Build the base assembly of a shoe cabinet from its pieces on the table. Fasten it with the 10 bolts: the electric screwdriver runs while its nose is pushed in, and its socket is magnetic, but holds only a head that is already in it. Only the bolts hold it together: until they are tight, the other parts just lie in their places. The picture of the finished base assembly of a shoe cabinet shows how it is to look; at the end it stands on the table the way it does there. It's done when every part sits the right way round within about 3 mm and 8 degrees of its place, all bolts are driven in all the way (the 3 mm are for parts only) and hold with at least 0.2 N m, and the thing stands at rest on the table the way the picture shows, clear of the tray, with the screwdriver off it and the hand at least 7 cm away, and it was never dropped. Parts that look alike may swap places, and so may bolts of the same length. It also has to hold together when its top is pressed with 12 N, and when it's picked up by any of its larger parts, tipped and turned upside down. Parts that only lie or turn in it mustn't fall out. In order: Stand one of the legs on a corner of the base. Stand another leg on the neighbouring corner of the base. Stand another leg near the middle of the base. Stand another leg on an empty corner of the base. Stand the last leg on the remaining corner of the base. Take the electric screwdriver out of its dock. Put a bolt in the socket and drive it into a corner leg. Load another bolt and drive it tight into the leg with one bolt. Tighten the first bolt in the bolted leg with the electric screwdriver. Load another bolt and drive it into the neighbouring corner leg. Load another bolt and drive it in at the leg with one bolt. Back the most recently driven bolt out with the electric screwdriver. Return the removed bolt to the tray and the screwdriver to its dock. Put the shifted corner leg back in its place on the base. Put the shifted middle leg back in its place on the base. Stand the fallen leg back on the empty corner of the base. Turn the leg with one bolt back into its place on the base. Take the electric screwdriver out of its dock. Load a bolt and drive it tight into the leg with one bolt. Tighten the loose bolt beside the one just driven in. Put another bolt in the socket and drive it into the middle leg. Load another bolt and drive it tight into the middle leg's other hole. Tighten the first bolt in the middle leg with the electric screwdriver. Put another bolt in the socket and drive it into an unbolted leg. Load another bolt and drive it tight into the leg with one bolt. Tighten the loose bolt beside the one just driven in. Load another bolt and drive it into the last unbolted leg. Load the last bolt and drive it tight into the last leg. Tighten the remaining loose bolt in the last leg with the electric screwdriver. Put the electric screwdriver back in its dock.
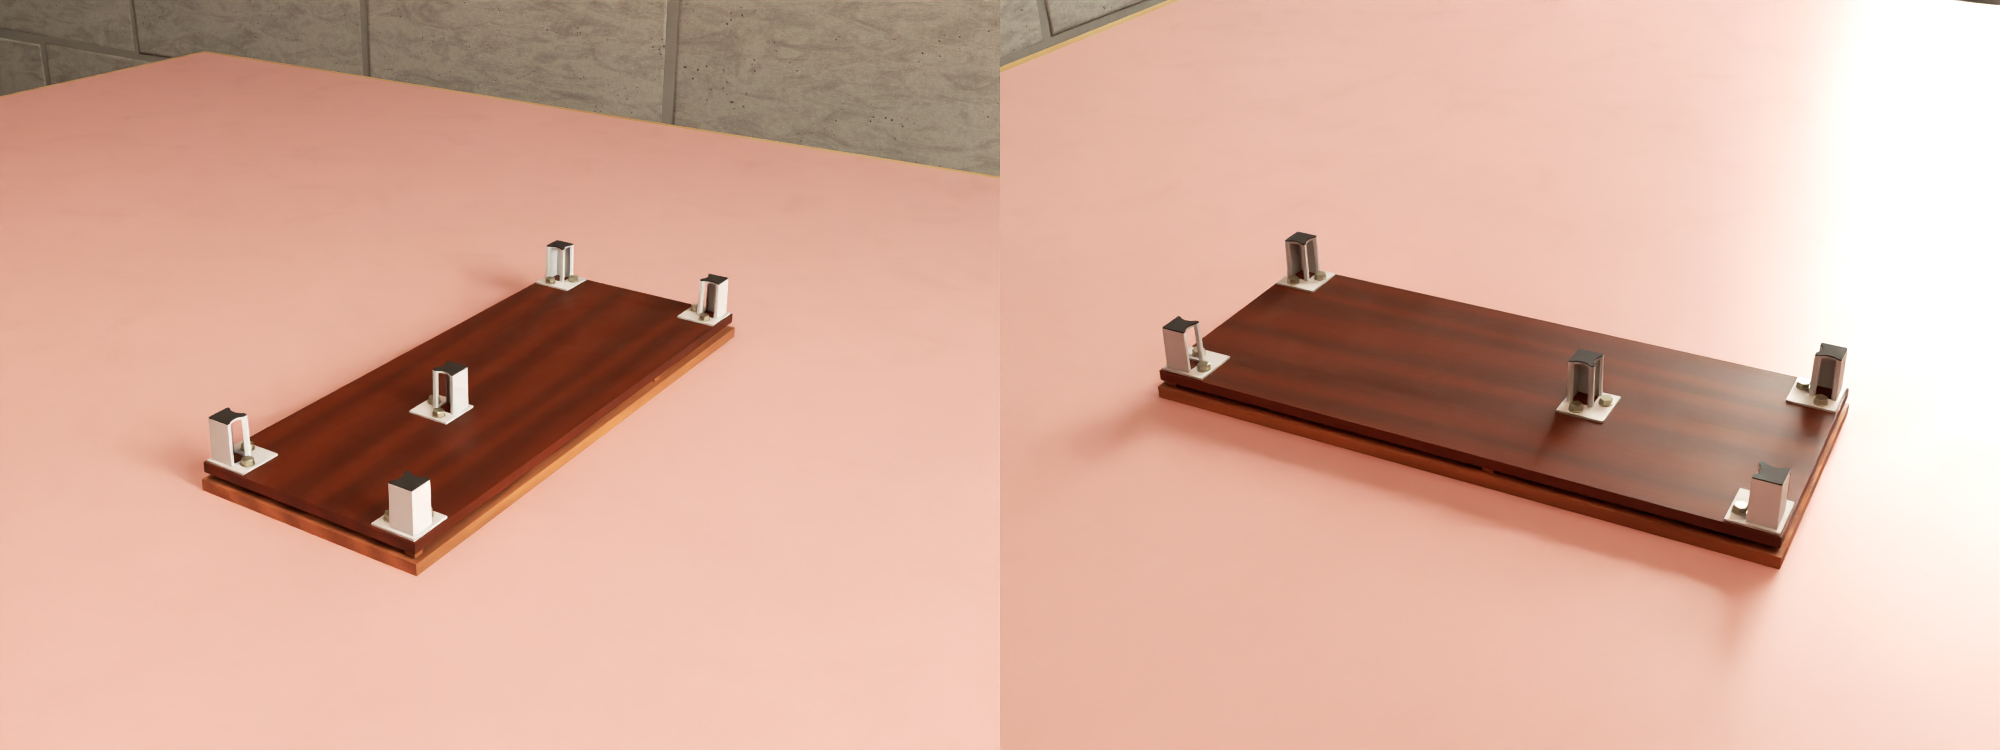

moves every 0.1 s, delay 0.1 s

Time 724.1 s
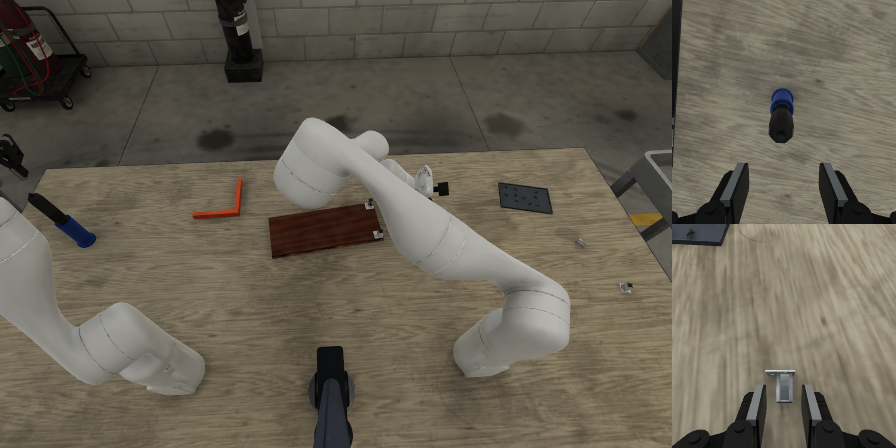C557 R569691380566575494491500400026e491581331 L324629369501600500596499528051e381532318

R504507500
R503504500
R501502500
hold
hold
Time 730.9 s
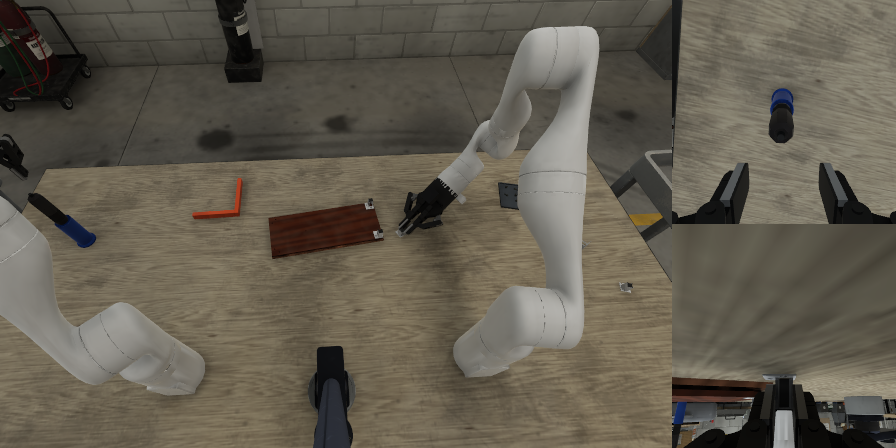C557 R547692374433559455556501417012e588572381 L324629369501600500596499528051e381532318

hold
R500500500
hold
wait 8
R500500500500500500514
R500500500500500500513
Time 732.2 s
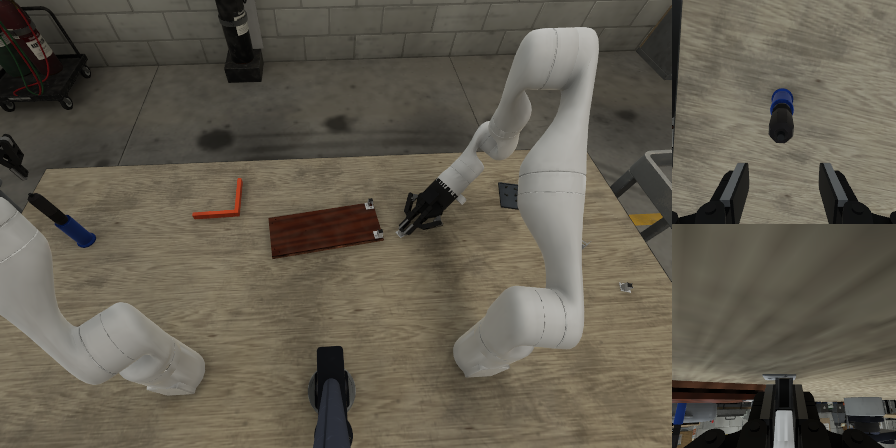C557 R547693374433559455556501417012e588573381 L324629369501600500596499528051e381532318

hold
hold
R499500500501500498500
R499500500503500495500
R499499500507500491500
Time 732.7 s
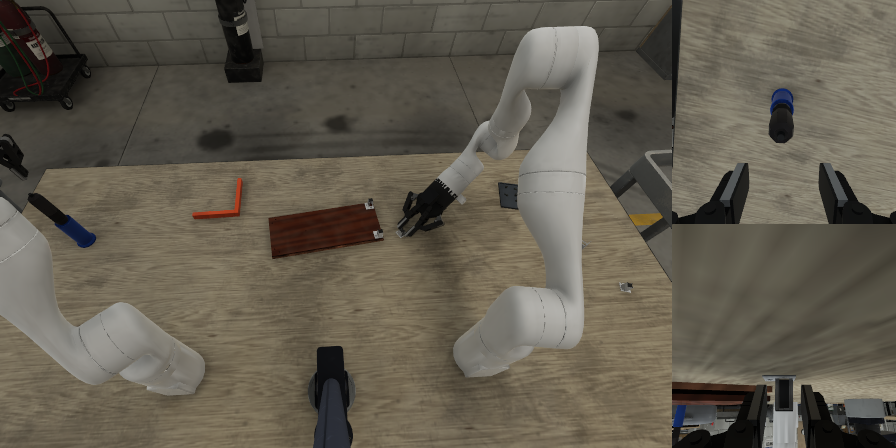C557 R547693374434561456556501417025e588572380 L324629369501600500596499528051e381532318

R499499499511500485500
R497498498514500480500e455455466
R496498498515500478500
R497498499515500477500
R498498499516499476500
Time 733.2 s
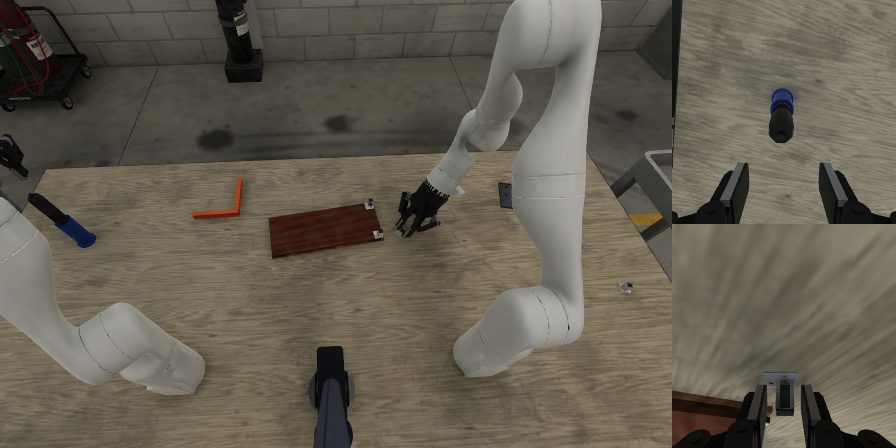C557 R546693374457586472556501417025e571554367 L324629369501600500596499528051e381532318

R499499498516499477500
R498499498514500479500
R498498499513500481500
R498498500510500485500
R499499500507500490500
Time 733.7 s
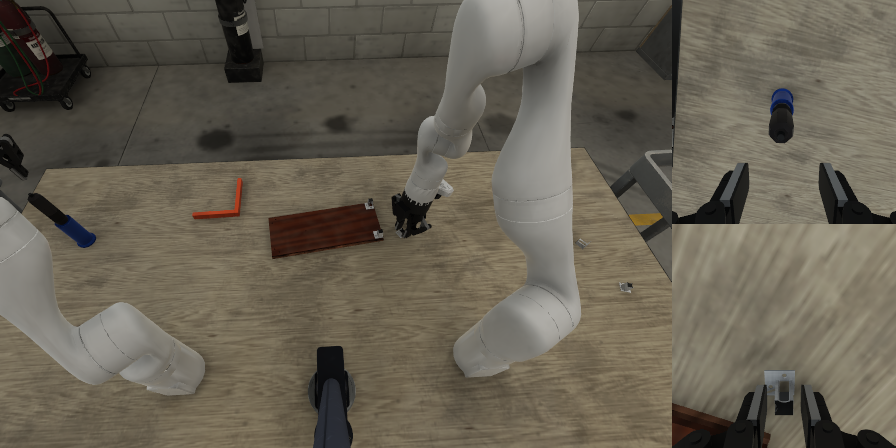C557 R545692373492600496557501418025e546541345 L324629369501600500596499528051e381532318

R499500500504500494500
hold
hold
hold
hold
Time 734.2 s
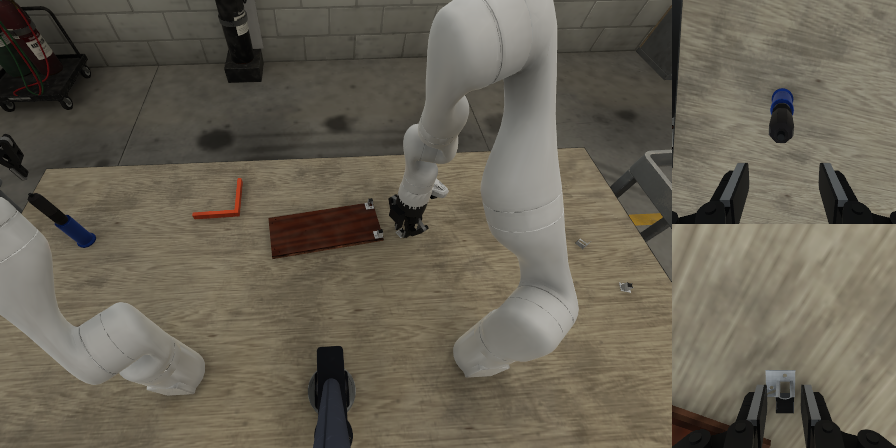C557 R545691373499600501557501418025e538541338 L324629369501600500596499528051e381532318

hold
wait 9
R500503500
R501506500500500500475
R501506499
hold
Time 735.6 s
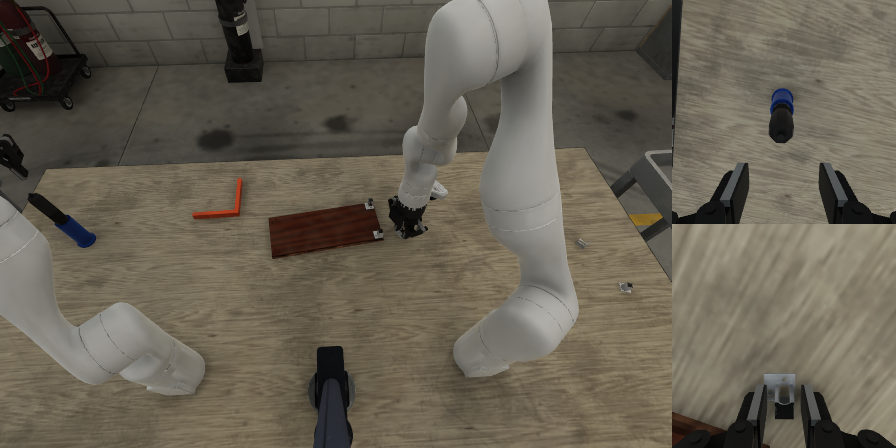C557 R545693373499600500557501418025e538542340 L324629369501600500596499528051e381532318

hold
hold
hold
hold
hold
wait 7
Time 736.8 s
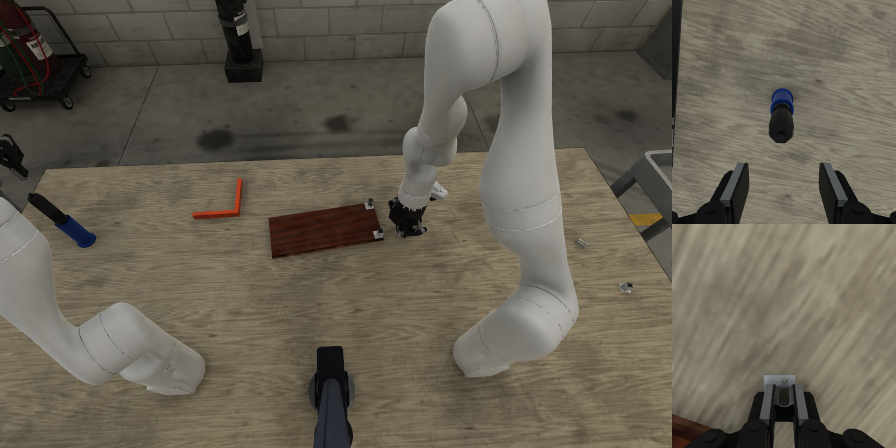C557 R545693373499600500557501418012e538542340 L324629369501600500596499528051e381532318

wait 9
R500499500
R500496500
R500491501
R500484501
R498480500499499500500
R493479499500496499500
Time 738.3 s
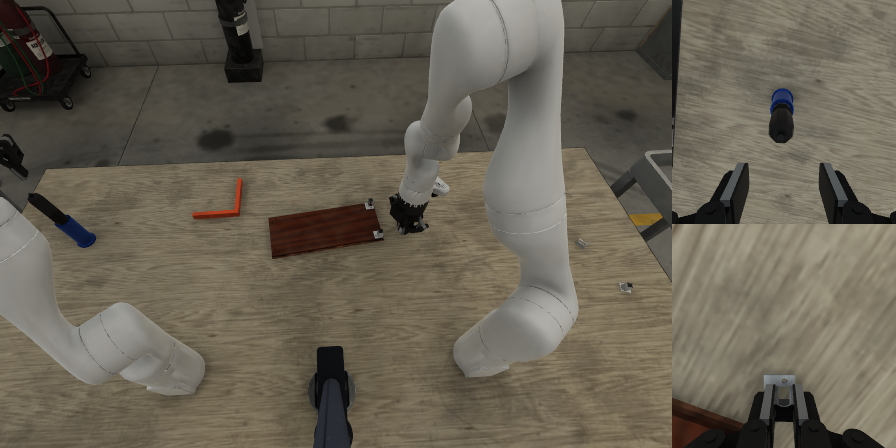C557 R545687373499600500557501418012e539539335 L324629369501600500596499528051e381532318

R484481499500491499500
R472486501500485500500
R462493502499480500500
R452497501499476500500
R446499501500474500500e477508493
